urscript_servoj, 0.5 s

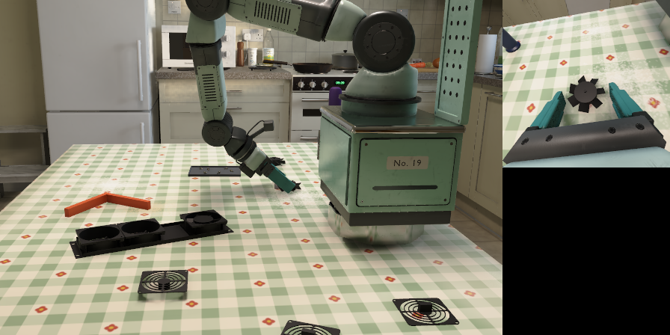R joints 19 69 -19 112 -17 42 -22, 150 -281 22, -76 -8 -64, -11 99 0, 82. Camera 362 1009 400, -10 -96 -25, -100 10 1
servoj([0.3401, 1.2121, -0.3258, 1.9506, -0.2986, 0.7409, -0.3828])
rq_move(33)

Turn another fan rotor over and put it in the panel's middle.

rq_move(49)
